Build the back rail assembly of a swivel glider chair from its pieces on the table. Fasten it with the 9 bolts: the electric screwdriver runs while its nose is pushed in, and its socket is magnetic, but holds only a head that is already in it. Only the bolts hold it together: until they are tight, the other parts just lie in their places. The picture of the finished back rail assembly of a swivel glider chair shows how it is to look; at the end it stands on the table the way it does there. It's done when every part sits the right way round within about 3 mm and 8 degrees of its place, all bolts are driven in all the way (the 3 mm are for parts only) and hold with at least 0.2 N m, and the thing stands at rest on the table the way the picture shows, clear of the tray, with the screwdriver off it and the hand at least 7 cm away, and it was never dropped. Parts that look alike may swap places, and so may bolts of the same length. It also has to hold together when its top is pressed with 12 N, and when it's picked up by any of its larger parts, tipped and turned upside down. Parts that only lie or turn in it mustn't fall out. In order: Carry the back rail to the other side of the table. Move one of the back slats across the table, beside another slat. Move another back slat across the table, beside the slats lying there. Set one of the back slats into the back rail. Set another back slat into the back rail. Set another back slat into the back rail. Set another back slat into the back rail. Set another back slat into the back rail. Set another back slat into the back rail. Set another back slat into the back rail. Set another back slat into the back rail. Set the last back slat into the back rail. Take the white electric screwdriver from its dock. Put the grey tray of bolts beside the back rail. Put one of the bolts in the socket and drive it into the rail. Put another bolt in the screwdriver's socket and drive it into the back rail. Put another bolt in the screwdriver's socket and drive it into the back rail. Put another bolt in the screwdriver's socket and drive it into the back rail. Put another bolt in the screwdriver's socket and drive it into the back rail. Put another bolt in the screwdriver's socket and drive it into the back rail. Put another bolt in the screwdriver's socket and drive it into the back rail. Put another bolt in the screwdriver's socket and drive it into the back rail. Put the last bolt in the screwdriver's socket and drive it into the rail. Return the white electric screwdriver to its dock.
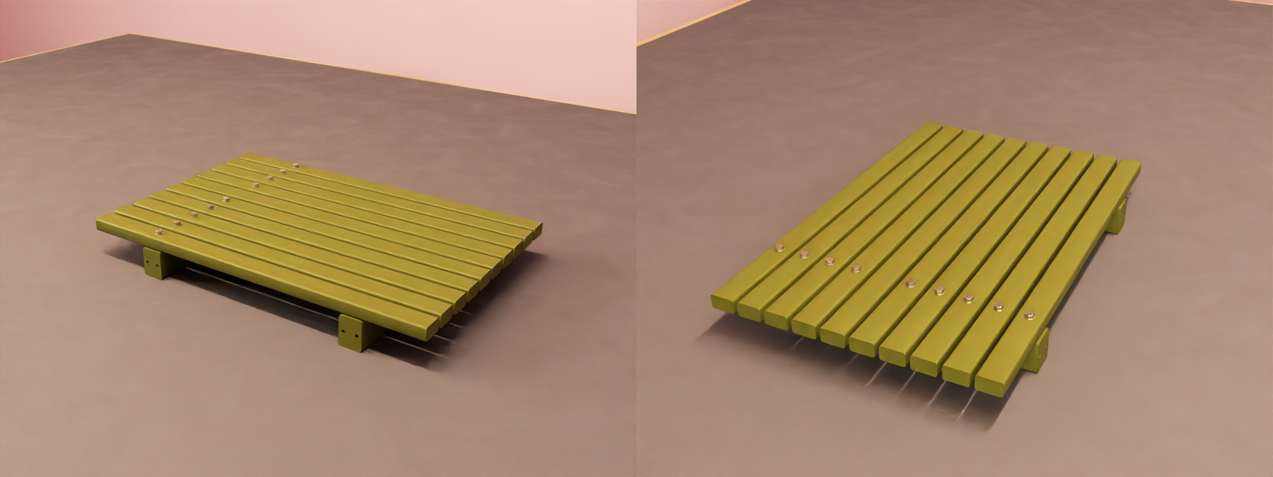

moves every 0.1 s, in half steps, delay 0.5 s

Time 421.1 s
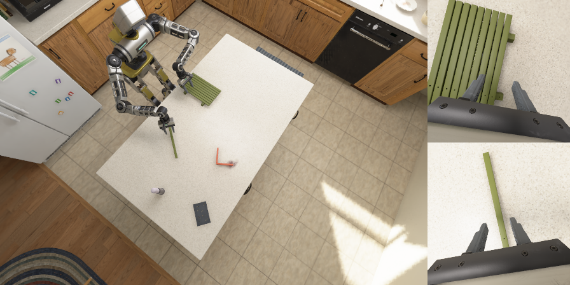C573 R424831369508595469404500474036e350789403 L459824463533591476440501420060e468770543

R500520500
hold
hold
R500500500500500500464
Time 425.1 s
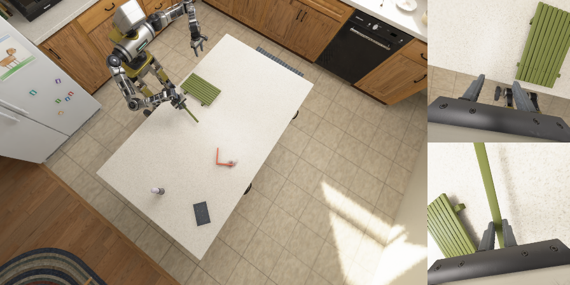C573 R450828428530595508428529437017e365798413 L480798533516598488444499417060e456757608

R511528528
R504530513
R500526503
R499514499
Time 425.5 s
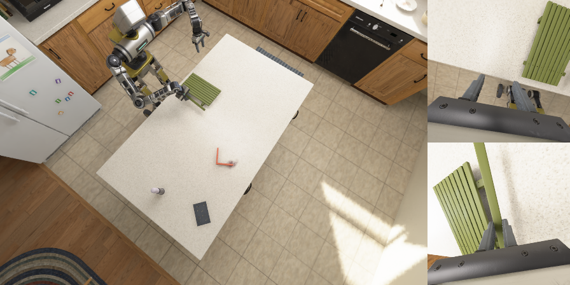C573 R458828448536592518441538429017e373801420 L482795539514599490445499416060e453757612

hold
hold
hold
hold
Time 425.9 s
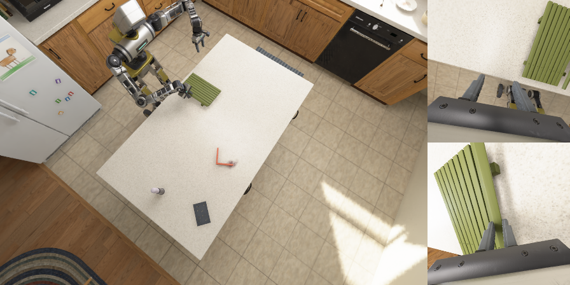C573 R461834456538590522446541426017e374804424 L481795539514599490445500416060e453757612

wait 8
R500502500
R501506499
R501508499
R501508499
R501506499
hold
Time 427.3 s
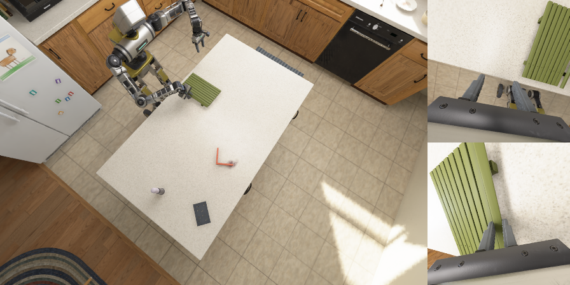C573 R461835456538590522446541426017e373804424 L481795539514599490445500416060e453757612

hold
hold
hold
hold
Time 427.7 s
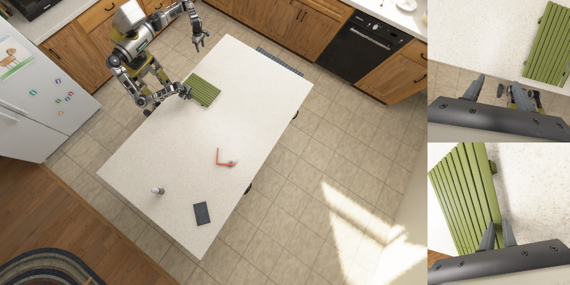C573 R461837456538590522446541426017e373804424 L481795539514599490445500416060e453757612

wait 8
R500500500500500500514
R500500500500500500510
hold
hold
R500500500500500500533
R496488499
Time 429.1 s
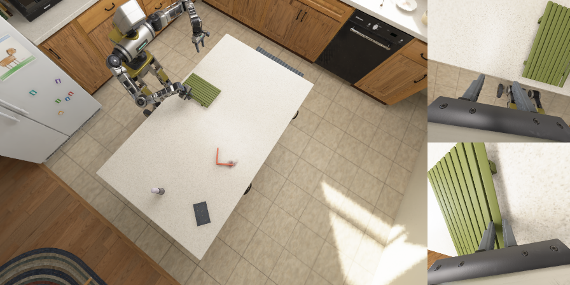C573 R461837456538590522446541426017e373804424 L481795539514599490445500416060e453757612

R489468494497500500500
R486460494484502501500
R484466504467504504500
R487472515457504505500
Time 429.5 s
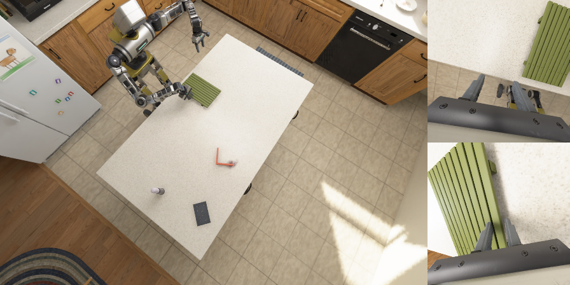C573 R461837456538590522446541426029e373804424 L481795539514599490445500416060e453757612

R490476515460504505500
R491478514466504505500
R493482513472504502500
R494486508477502502500
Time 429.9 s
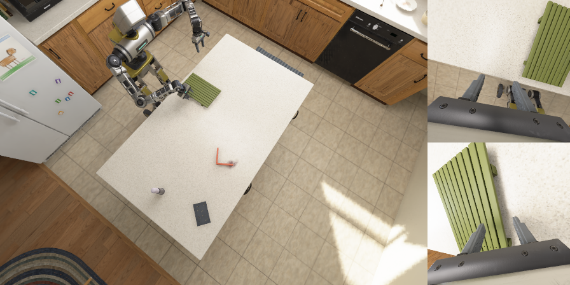C573 R459832455537591517445537425060e374802422 L481795539514599490445500416060e453757612

R497490506483502503500
R499494504490502501500
hold
hold
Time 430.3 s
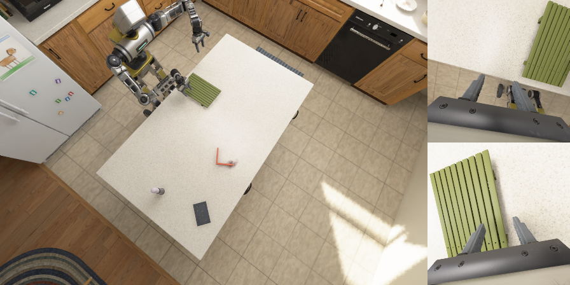C573 R457826458535593489442512419060e381798425 L481795539514599490445500416060e453757612

hold
hold
hold
hold
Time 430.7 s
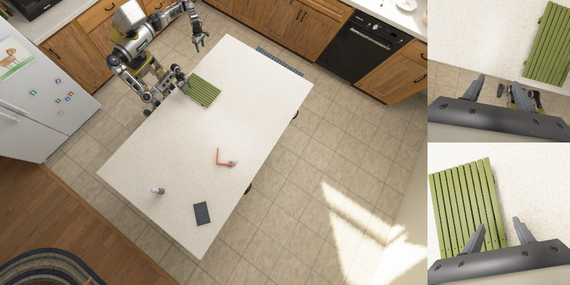C573 R456824459533591476441500420060e386795428 L481795539514599490445500416060e453757612

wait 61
L499500496
L489494474
L478488452
L471482436e536486451
L470480432
R500500500 L471482433
L475484437
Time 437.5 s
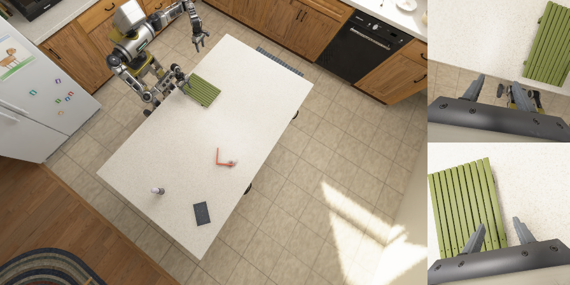C573 R456824459533591476441500420060e385795428 L481795539514599490445500416060e453757611

L480486447
L484488457
L488490470
L492492480
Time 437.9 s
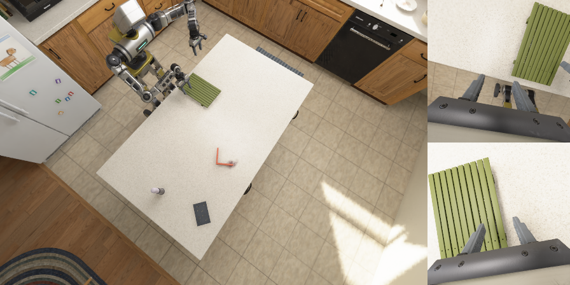C573 R456824459533591476441500420060e385795428 L476792526514599491445500416060e460755601

L496496490
hold
hold
hold
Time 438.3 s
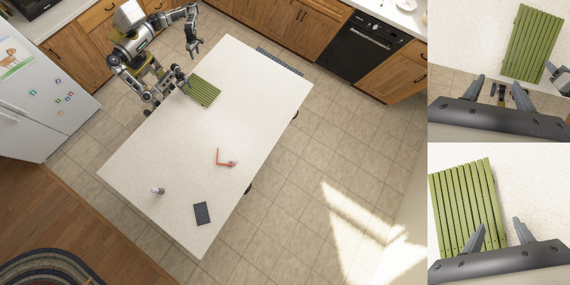C573 R456824459533591476441500420060e385795428 L471788514514599491445500416060e467753588

hold
B500500499
R499500496 L501500496 B500500494
R493500490500502500500 L500500489500502500500 B500500487
R490500484500504500500 L496500482500506500500 B499500481
R488500481500506500500 L496500479500506500500 B499500475
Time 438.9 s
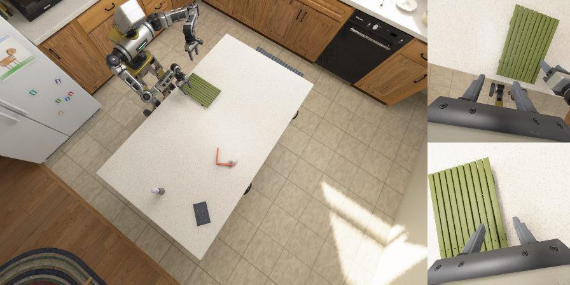C573 R456824459533591476441500420060e385795428 L470787512514599490445500416060e467752586

R486500483500506500500 L496500479500506500500 B499500468
R485500481500506500500 L495500477500506500500e503492480 B499500462
R485500481500506500500 L495500477500506500500 B499500457
R485500484500504500500 L495500480499504499500 B499500451
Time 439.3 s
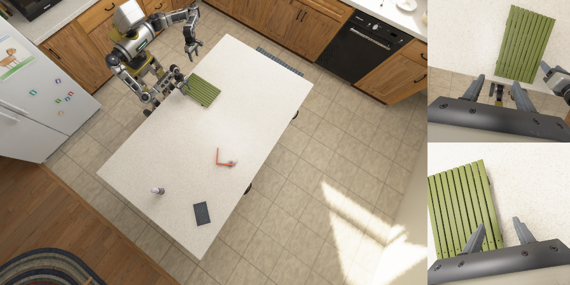C573 R452824454532591474437500423060e381795426 L469788506513599490441500419060e470752580

R485500484500504500500 L495500480499504499500 B499500446
R485500487500506500500 L492500480500506500500 B498500441
R486500488500506500500 L492500483 B498500436
R486500488500504500500 L492500486500504500500 B498500432
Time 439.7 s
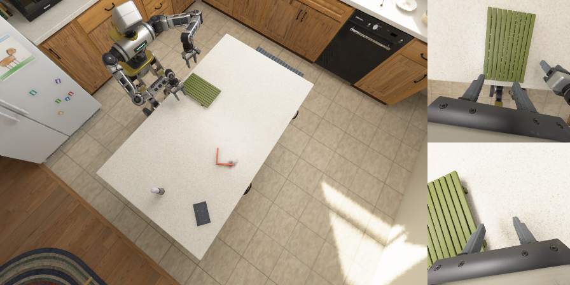C573 R442824442528591470427500432060e371796423 L466788491512599488431500428060e474752568

R486500491500504500500 L492500486500504500500 B498500429
R486500494 L492500489500504500500 B498500426
R489500494500504500500 L492500491 B498500422
R489500494e492494494 L492500491500504500500 B498501420
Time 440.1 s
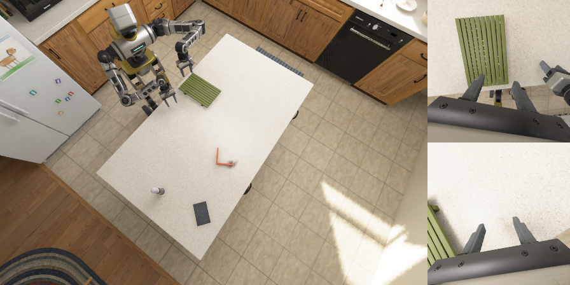C573 R423824426521591465414500449060e350797420 L456788469509598485417500444060e479751544

R490500496 L493500493 B498501418
R493500498500502500500 L496498496 B498500417
R494500500 L494498497 B498500417
R494500500 L494500497 B497500417
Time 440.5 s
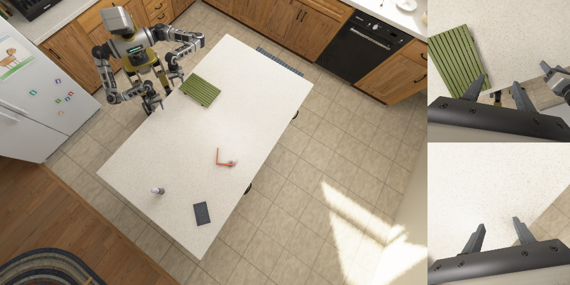C573 R392823412511591460403501475060e318797426 L436788444505599484405500469060e478751506

L497500500497502500500 B497500416
B498500417
L500500500500500500500 B498500418
R504502499 L504500499 B498500420
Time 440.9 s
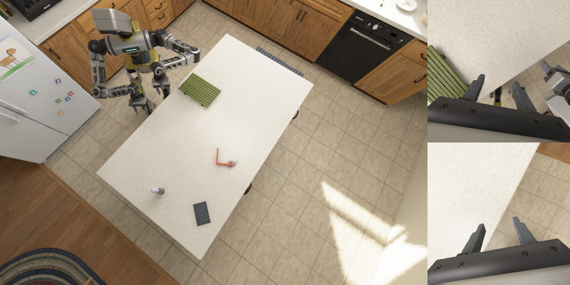C573 R361823407500591459400501502060e293796439 L411787426500599483400500496060e468751475

R506500500 L507500502 B498500422
R508500500501498501500 L508500503500498500500 B498500425
R510500496 L510500502 B498500429
R511500495500498500500 L511500500500496500500 B498501432
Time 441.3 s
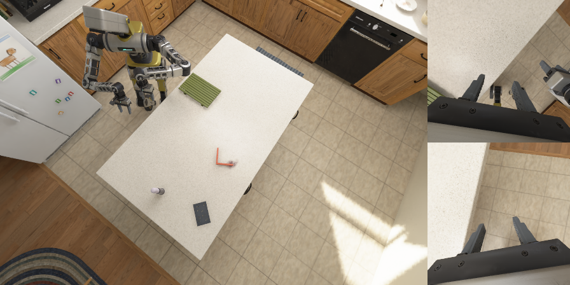C573 R334823409491591460403501524060e277796454 L387787416496598482402500519060e456751455

R511498495500496500500 L514500500 B498501436
R511500495500496500500 L514500500500496500500 B498500441
R513500493499496501500 L514500500 B499500446
R514500492499496501500 L514500500500496500500 B499500450
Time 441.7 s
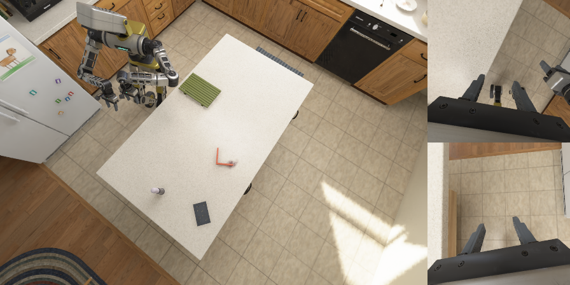C573 R308824418482591464411500545060e263796474 L362788412493598484409500541060e437751434

R516498490500496500500 L517500497500496500500 B499500456
R517500489500496500500 L518500499500496500500 B499500462
R517500486500494500500 L520500497500494500500 B499500468
R517500486500494500500 L523502495500494500500 B499500474
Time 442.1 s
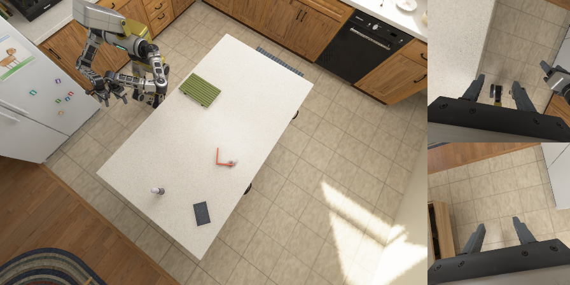C573 R291824428476591467420500559060e257796493 L344787413490598486416500555060e420751421

R517500486500494500500 L523500495500494500500 B500500480
R517500486500496500500 L523500495500494500500 B500500487
R519500485500494500500 L523500495500494500500 B500500494
R520500486500494500500 L523500495500494500500 B504500499
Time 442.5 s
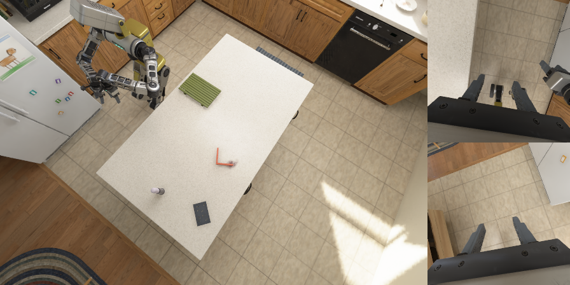C573 R282824435473591469426500567060e255796504 L333787416489598487422500563060e409752414

R516500488500496500500 L520500497500496500500 B517500501
R511502489500496500500 L511502497500498500500 B533500502
R503504492 L504502493 B546500502
R501502496 L501502496501498499500 B553500502
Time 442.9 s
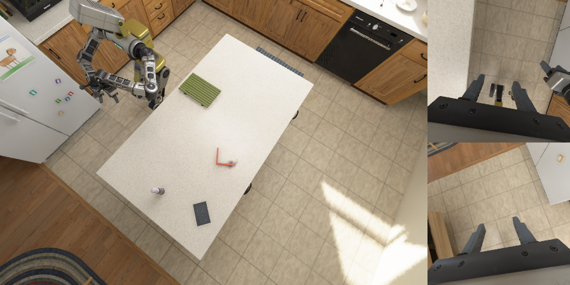C573 R281824435473591470426500567060e256796508 L332788416489598487422500563060e407752412

B554500502
L500500500 B549500502
B539500502
B525500502
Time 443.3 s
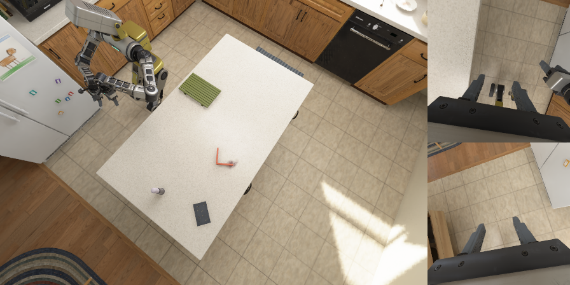C573 R277824423473591469424500565060e251795495 L328787405489598486421500561060e403752403

R501498501
R500498503 B503500500
L500498503 B507500499
B515500500
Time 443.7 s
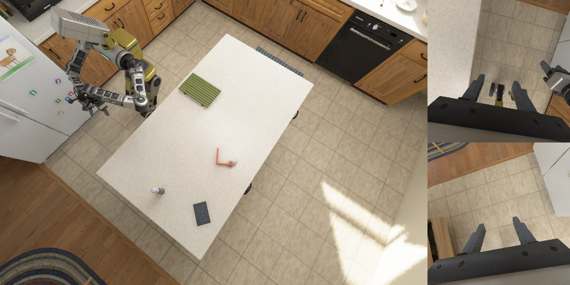C573 R265824405474591469423500564060e238795477 L316788387490599487420500560060e391752386

B522500500
B528500500
B534500500
B539500500
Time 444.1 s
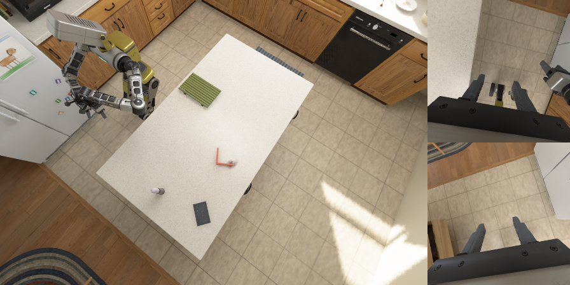C573 R263823402474591468423500564060e235795474 L314787385489598486420500560060e388752383

B544500499
B548500499
B553500500
B557500500
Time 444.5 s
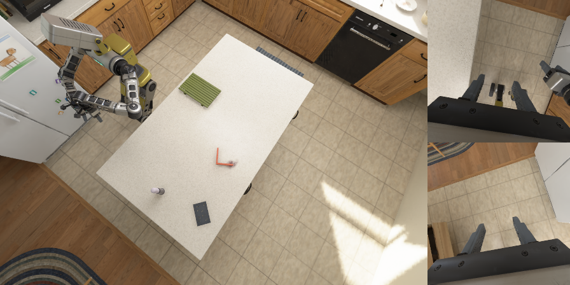C573 R256824393474591468423500564060e229795465 L307787375490598486420500560060e381752373

B560500500
B563500499
B566500499
B569500500
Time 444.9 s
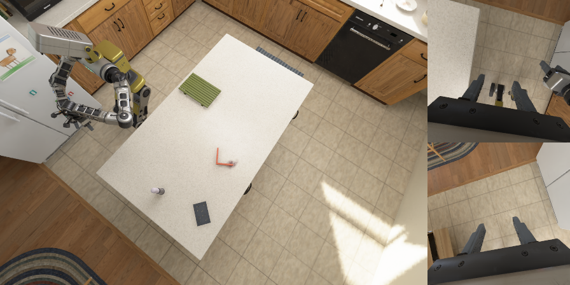C573 R245824379474591468423500564060e219795453 L296787361490599486420500560060e372752361

B571500500
B572500500
B572500499
R499500501 L499500501 B572500499
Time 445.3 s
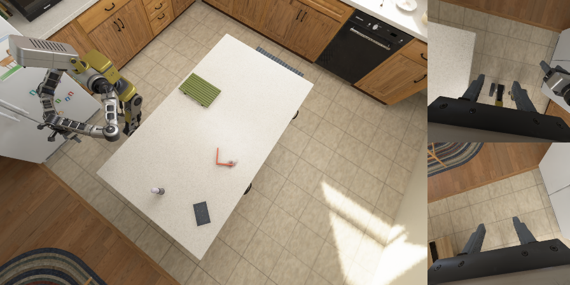C573 R226824354474591469423500564060e199795426 L277787336490599486420500560060e352752334

B572500499
R500500500 L500500500 B572500500
B570500500
B568500500
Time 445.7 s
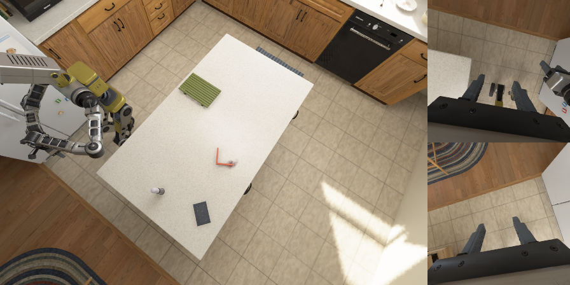C573 R209824332474591469423500564060e185795407 L261788314490599486420500560060e337752315

B566500499
B564500499
B561500500
B557500500
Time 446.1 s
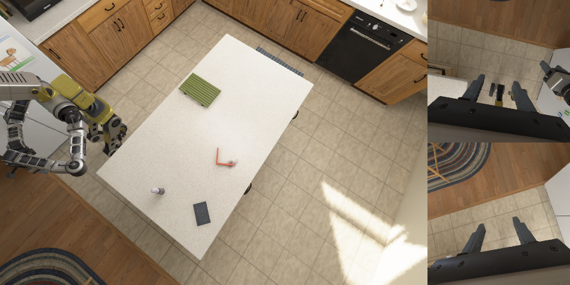C573 R190824307474591469424500564060e165795382 L241788289490599486420500560060e318752290

B552500500
B547500499
B543500499
B538500500
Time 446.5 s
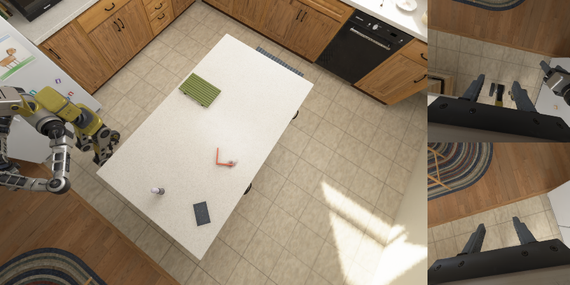C573 R170824281474591469424500565060e144795354 L221788263490599486420500560060e296752261

B533500500
B527500500
B521500500
B515500500
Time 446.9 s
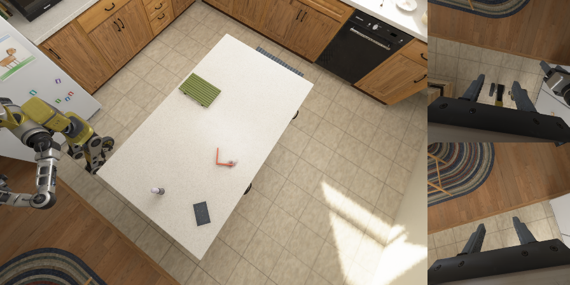C573 R158824266473591469424500565060e134795340 L210788248490599486420500560060e286752248

B509500500
hold
R501498499 L503500500 B503500504
R507498496500498500500 L508500500 B506500510
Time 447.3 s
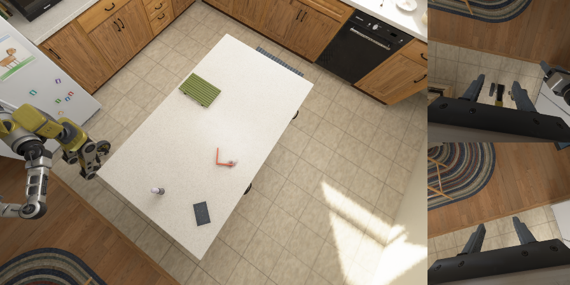C573 R149824254474591469424500565060e123795327 L201788236490599487420500560060e275752234

R513500490500496500500 L514502497500496500500 B511500517
R516502488500496500500 L518500496500494500500 B516500523
R519500488500494500500 L521500496500494500500e525494509 B521500530
R520500486500494500500e507492487 L523500498500494500500 B524501536
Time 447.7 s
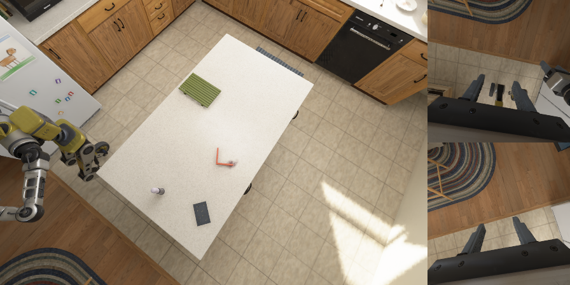C573 R148824253474591469424500565060e122795325 L199788235490599486420500560060e274752232

R521500488500494500500 L523500498500494500500 B528501542
R520500489500494500500 L523500500500496500500 B531502548
R519502490501494499500 L520502500500496500500 B535502553
R520500492500496500500 L520500500500494500500 B538502558
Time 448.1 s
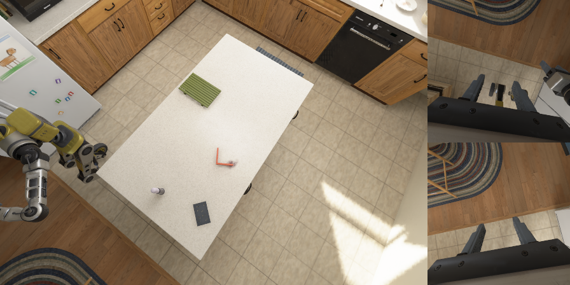C573 R155824240477591466417500556060e122795311 L208788228491598485414500552060e282752233

R517500495500496500500 L518500502500494500500 B541502563
R516500496500496500500 L515500504500496500500 B544503567
R516500496500496500500 L515500504500496500500 B546503571
R514500497500496500500 L514500503 B548503574
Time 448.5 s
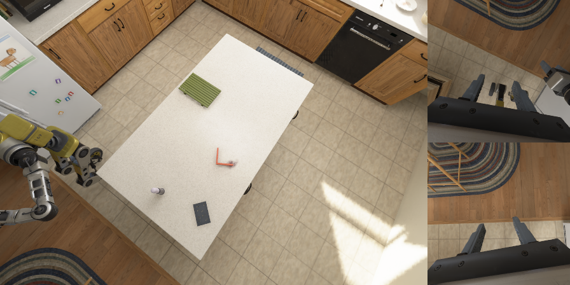C573 R166824222483591463409500542060e123794291 L220788218493598484407500538060e292752234

R513500499500496500500 L511500506500496500500 B550503577
R511500500500496500500 L510500504 B552504579
R511500500 L508500503 B553504581
R508500500500498500500 L507500504501498501500 B554504583
